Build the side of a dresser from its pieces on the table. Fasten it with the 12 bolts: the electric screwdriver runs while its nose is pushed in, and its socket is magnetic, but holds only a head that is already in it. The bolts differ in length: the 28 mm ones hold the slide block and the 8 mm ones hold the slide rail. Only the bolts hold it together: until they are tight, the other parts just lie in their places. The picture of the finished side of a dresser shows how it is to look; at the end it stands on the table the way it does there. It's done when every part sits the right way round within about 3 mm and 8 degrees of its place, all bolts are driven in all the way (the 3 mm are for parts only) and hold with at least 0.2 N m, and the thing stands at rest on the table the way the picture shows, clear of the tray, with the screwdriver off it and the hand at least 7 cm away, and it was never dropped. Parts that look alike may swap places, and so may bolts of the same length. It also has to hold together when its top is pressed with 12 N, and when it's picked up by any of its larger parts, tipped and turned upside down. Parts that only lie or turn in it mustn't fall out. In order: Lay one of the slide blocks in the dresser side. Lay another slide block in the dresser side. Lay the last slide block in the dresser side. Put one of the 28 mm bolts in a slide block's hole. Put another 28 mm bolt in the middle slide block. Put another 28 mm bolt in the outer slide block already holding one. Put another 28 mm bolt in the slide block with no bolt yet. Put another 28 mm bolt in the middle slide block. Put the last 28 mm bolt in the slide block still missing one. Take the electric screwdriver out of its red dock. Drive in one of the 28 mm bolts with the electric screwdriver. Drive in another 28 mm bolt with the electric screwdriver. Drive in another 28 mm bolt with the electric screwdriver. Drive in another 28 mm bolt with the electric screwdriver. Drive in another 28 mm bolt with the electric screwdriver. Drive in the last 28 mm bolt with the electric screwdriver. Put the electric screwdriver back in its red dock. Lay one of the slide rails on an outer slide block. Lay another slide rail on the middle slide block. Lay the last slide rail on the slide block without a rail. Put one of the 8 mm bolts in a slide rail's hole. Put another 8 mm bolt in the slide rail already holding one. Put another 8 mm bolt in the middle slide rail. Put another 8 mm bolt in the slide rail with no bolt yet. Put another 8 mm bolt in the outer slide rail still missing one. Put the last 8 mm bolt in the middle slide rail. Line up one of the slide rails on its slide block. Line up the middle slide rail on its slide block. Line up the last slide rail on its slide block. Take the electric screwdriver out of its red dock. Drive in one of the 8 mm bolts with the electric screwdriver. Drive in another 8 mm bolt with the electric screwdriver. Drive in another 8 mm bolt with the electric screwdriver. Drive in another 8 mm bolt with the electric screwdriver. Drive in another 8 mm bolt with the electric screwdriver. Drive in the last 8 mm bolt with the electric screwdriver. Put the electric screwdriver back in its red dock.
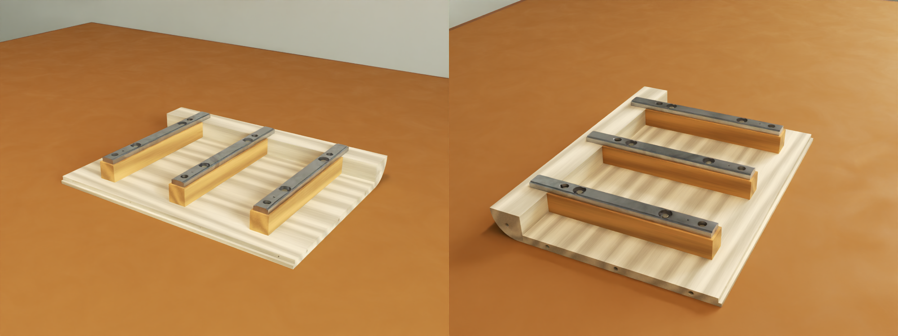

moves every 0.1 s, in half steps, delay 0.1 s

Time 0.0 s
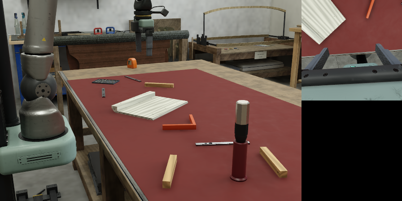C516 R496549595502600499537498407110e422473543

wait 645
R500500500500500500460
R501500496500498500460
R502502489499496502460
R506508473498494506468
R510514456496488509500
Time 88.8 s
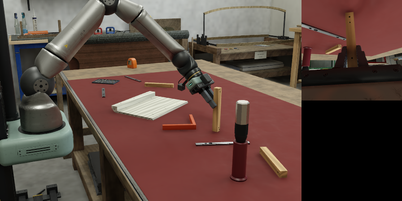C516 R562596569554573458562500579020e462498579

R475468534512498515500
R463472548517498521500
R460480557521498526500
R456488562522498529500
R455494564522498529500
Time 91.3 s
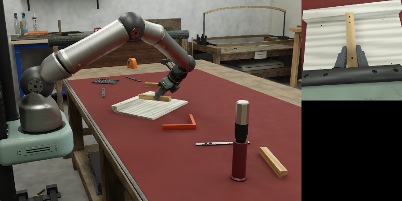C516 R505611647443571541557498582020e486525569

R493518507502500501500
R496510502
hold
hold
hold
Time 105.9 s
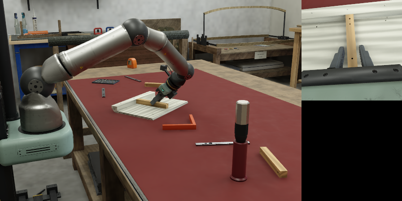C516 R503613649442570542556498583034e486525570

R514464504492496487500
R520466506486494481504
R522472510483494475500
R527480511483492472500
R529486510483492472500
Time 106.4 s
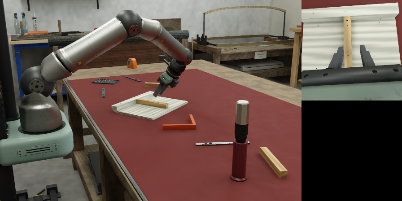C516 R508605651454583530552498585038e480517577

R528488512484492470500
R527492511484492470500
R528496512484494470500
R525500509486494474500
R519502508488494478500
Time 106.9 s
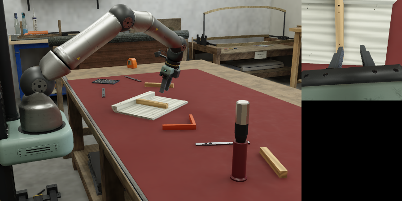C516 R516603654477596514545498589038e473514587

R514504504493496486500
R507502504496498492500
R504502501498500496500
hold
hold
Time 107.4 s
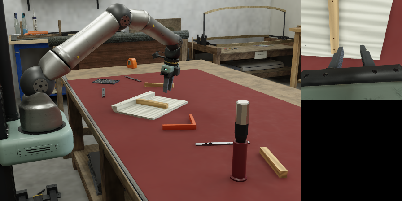C516 R518604655486599508543498590038e471514590

hold
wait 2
B500505500
B500514500
R499500502 B500524500
B500533500
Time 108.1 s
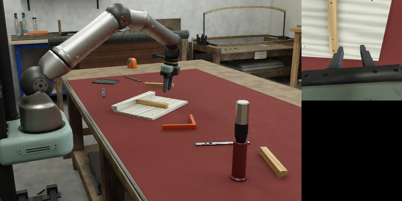C516 R517604658486599509543498590038e469514595

B500542500
B500550501
B500556501
B500561500
B501564500
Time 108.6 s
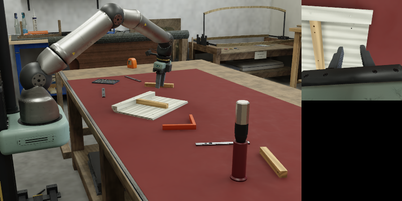C516 R507604683486599509542498591038e459514621

B501567500
B500568501
B500567501
B500565500
B500561500
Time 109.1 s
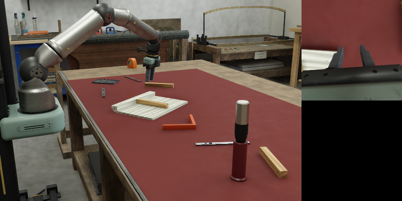C516 R494604718486599508542498591038e446514656

B500556500
B500550500
B501543500
B501535501
B500525501
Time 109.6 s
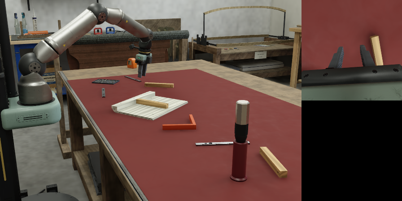C516 R485604744486599508542498591038e437514680

B499515500
B500506500
hold
hold
hold
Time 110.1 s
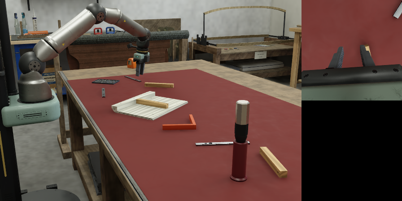C516 R483604749486599508542498591038e436514684

hold
hold
hold
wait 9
R502500501499500497500
R504498501497498493500
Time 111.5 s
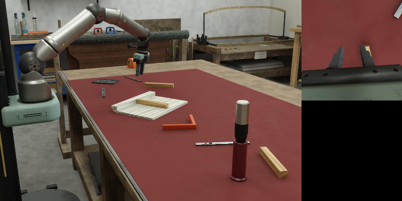C516 R483604749486599508542498591038e435514684

R511496502495496489500
R519496503492496483500
R527500503488496475500
R528502504487494470500
R531504504488492468500
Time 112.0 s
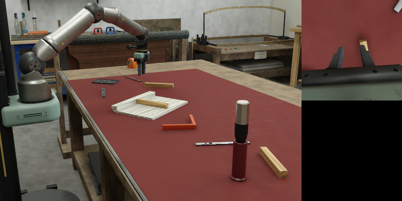C516 R487604750502600500538499592038e431512689

R532504502486492467500
R533506505486492467500
R532510507489492466500
R533512505489492466500
R533512505487492465500
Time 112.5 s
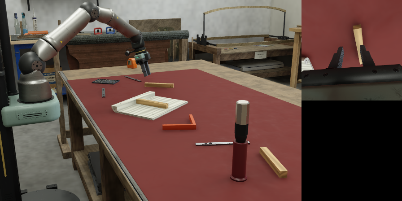C516 R496606751533594490531499595038e424513698

R533514505489494466500
R531516504489494466500
R529518503491492467500
R526522505493492471500
R522522503494496477500
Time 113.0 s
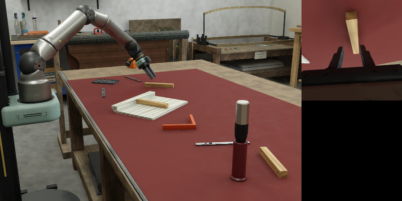C516 R505611752560578485524500597038e417518709

R515520503497496483500
R506512502498498492500
R503508499498500496500
R503504499499500497500
hold
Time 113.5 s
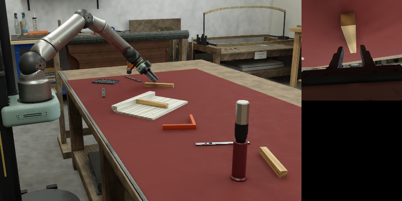C516 R508615752569571484522500598038e415521713

hold
hold
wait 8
R497504501
R497510501
R497520501
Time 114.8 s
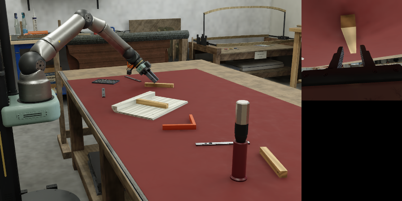C516 R508616752569571484522500598038e415522713

R499524502
R496520502
R497512501
R500506500
hold
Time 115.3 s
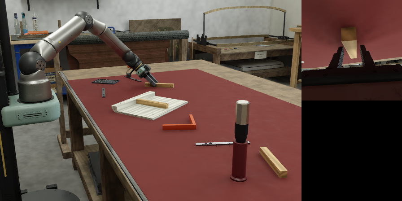C516 R508620753569571484522500598038e415524715

hold
R500500500500500500462
hold
hold
hold
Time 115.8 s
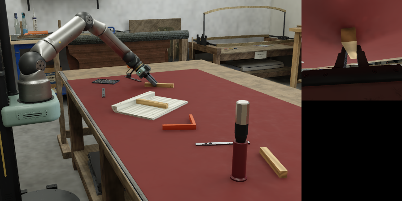C516 R508620753569571484522500598020e415524715

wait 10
R500498500
R500496500
R498488499
R497478498501502503500
R494468494502506508500
R493464488504512512500
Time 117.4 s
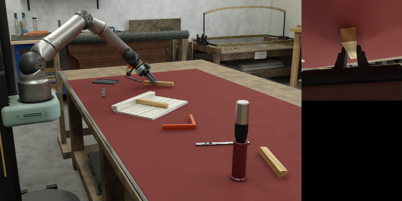C516 R507616752567573483524500597020e415521712

R491464484506516516500
R489468481506522521500
R487472477509524523500
R485478476511524524500
R486478474512524525500
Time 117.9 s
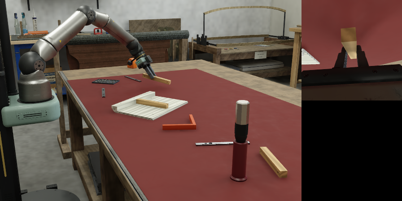C516 R503607747548585478543499590020e421516704

R485480476513526523500
R483482475513526523500
R484482477514524522500
R485482476517524521500
R485484476517526521500
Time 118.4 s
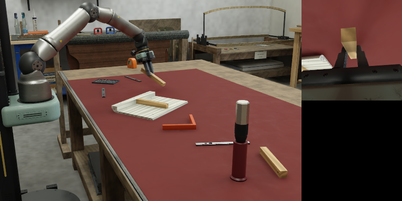C516 R498602741524596482563499578020e426512694

R486486474518526519500
R486486474518526519500
R484484473519524518500
R486486474521524516500
R483486475523526515500
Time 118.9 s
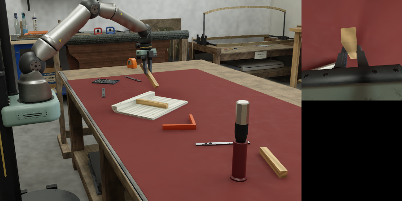C516 R494597734504600497580498560020e429506683

R485488476523526515500
R482490476522524514500
R485490476523524513500
R485490476524524511500
R486490474525526509500
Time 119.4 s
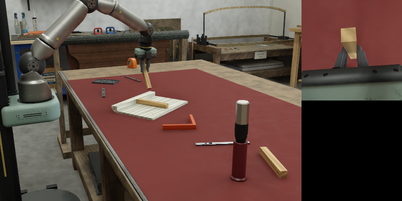C516 R490594728494598520592498539020e429499670

R485490476525526509500
R484490473526524508500
R484490473527524506500
R485492476526524505500
R487494477526524505500
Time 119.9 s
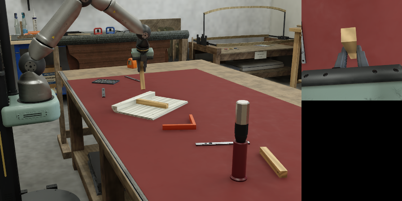C516 R486591722496589544599497515020e425492655

R485494476527524503500
R483496475528524502500
R485502476526524501500
R487506477523522498500
R489512481520518499500e497500457
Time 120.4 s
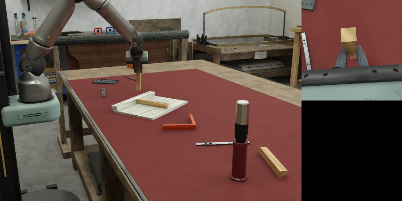C516 R482591716508576564600497491020e421488640

R492518487514514500500
R496520492507508500500
R496520495503504499500
R497516501503500499500
R500512500
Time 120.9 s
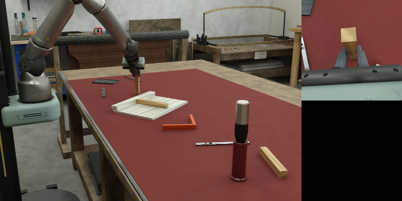C516 R481596714513571569599498484020e424491634

R500508500
R500506500
hold
R501508503
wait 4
R501508503500500500528
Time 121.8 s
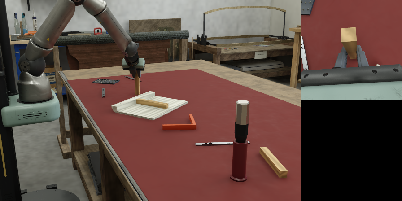C516 R481596714513571570599498484020e425491634

hold
hold
R500500500
hold
hold
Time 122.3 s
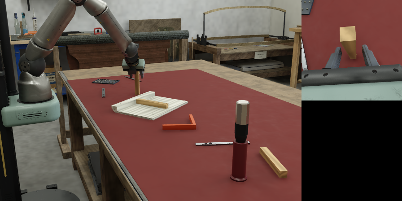C516 R481597714513571570599498484048e425492634

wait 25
R500500500500498500500
R500500500500492500500
R500500500500484500500
R500500500500476500500
R500500500500468500500
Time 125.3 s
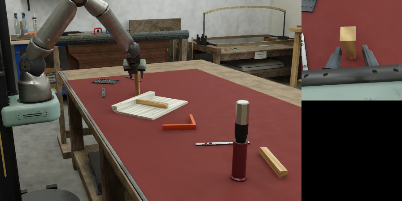C516 R481597714505571571600498496048e427493634

R500498500500464500500
R500500500500462500500
R500500500500462500500
R500500500500462500500
R499500502500464500500
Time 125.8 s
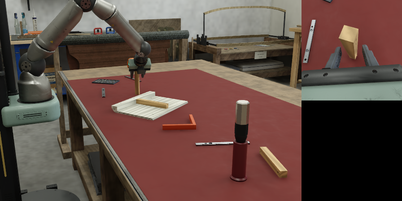C516 R480597713480570568595498531048e434499637

R500500500500464500500
R502500501502462501500
R502500501502462501500
R499500502500462500500
R497500501500462500500
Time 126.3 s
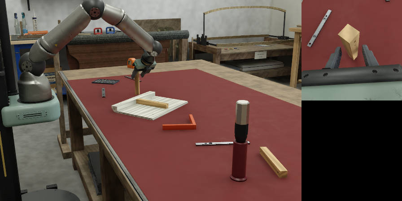C516 R480596712457570557578497562048e442508641

R500500500500464500500
R500500500500464500500
R499500502500462500500
R502502501501462503500
R500500500501462503500
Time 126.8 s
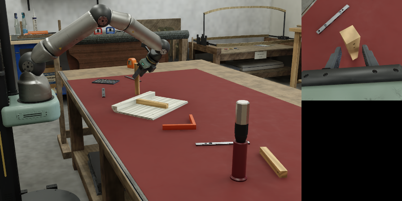C516 R481596712439570538551497586048e449517648

R500500500500462500500
R499498502500464500500
R499500502500466500500
R500502500500470500500
R499500502500480500500
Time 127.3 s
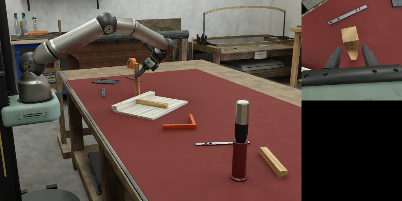C516 R481596711430569517521497598048e452525656

R499500502500488500500
R500500500500494500500
R500500500
hold
hold
hold
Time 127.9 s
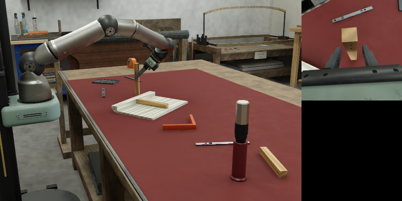C516 R481596711429569513515497599048e453527658

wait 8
R502500501
hold
R502500501
hold
hold
R500500500500500500460
R500500500500500500460
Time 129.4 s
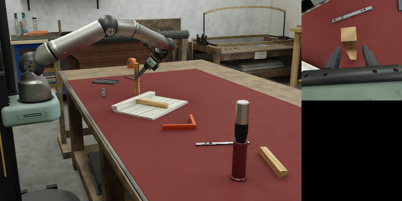C516 R481596711429569513515497599048e453527658

R500500500500500500460
R500500500500500500479
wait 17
R500496500
R501488498
R502474497499502494500
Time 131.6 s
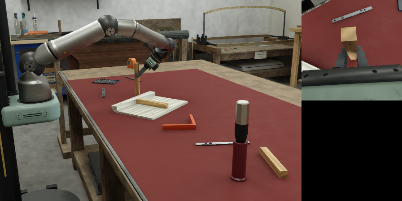C516 R482595711429569513515497599020e453526658

R508462491498504489500
R514454483498506482500
R520456477495506475500
R523462472494508469500
R526474472493510467500
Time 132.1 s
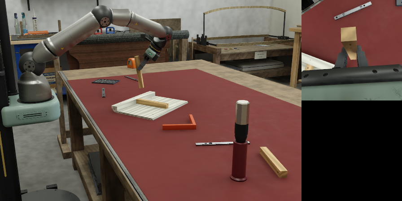C516 R485585707445582513520498598020e445513654

R527484467492510466500
R525490469490510465500
R527494470490510465500
R527498470490510465500
R527502467489510466500
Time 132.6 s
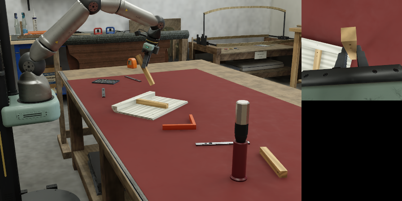C516 R492583698476597510529498596020e434499651

R525506469487510465500
R525510469487510465500
R524512471487510465500
R525514469486510467500
R525518469486510467500
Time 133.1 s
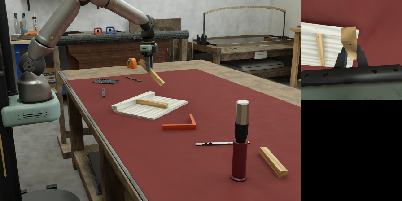C516 R499586690508600498538499593020e424491652

R524522471486510467500
R524524471483510467500
R525530469483512467500
R525536469483512467500
R525540469481510468500
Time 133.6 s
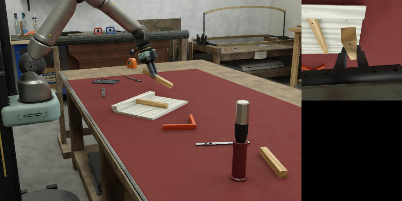C516 R506594681537591482547499588020e420489660

R526546472479510470500e503522572
R525554473481510471500
R520558477483508475500
R515560481486506478500
R509552487489506483500
